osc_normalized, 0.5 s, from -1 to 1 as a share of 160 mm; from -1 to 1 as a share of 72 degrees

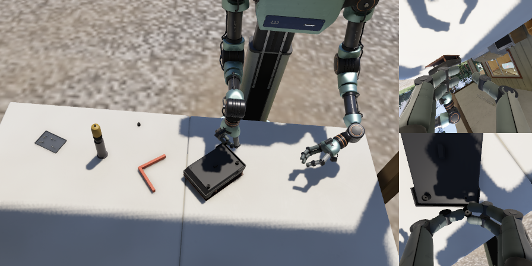R 428 -208 867, 0 0 -100, -71 -71 0, 3, tips 0 -10 129, 12 11 131, -12 10 131. L 501 124 880, 47 -83 -31, 83 29 47, 23, tips 0 21 145, 12 -19 146, -12 -19 146. Base. Camera 1329 -389 2164, -59 4 -81, -3 100 7

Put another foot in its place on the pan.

[0.022, -0.020, -0.068, -0.016, 0.002, 0.000, 1.00, 0.000, 0.000, 0.000, 0.000, 0.000, 0.000, 0.000, 0.000, 0.000, 0.000, 0.000, 0.000, 0.000, 0.000, 0.000, 0.64, 0.000, 0.000, 0.000, 0.000, 0.000, 0.000, 0.000, 0.000, 0.000, 0.000, 0.000, 0.000]
